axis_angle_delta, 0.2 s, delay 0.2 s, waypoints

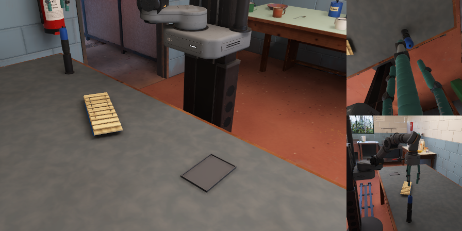R 384 -500 323, 0 0 -100, 30 -95 0, 70. Base. Camera 1081 915 612, -62 -61 -49, -71 71 1

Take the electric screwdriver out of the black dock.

position: -0.1 -0.4 -0.9; rotation: 0.08 -0.99 0.09 0.4
base: 0.0 0.0 0.0
